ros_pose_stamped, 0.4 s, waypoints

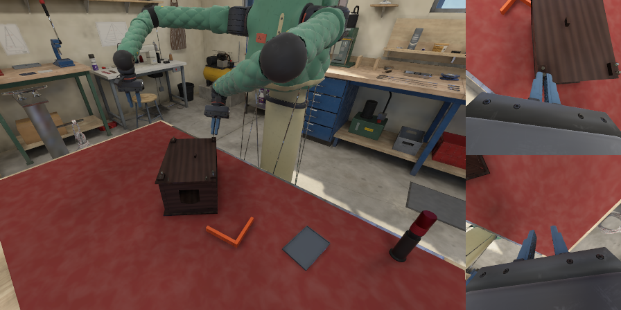R 676 -436 1042, 0 0 -100, 70 -71 0, 30. L 529 -25 970, 54 30 -79, 49 -87 0, 6. Base. Camera 1141 603 1434, -63 -53 -56, -65 76 1
right_pose: {position: {x: 0.6757, y: -0.4355, z: 1.0418}, orientation: {x: -0.924, y: -0.381, z: 0.000, w: 0.001}}
right_gripper: {position: 0.0301}
left_pose: {position: {x: 0.5285, y: -0.0255, z: 0.9702}, orientation: {x: -0.915, y: -0.237, z: -0.315, w: 0.082}}
left_gripper: {position: 0.0062}
base: {forward: 0.0000, left: 0.0000, turn_left: 0.000}

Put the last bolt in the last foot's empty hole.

right_pose: {position: {x: 0.6756, y: -0.4354, z: 1.0417}, orientation: {x: -0.925, y: -0.381, z: 0.000, w: 0.001}}
left_pose: {position: {x: 0.5289, y: -0.0252, z: 0.9666}, orientation: {x: -0.915, y: -0.237, z: -0.315, w: 0.083}}
left_gripper: {position: 0.0005}
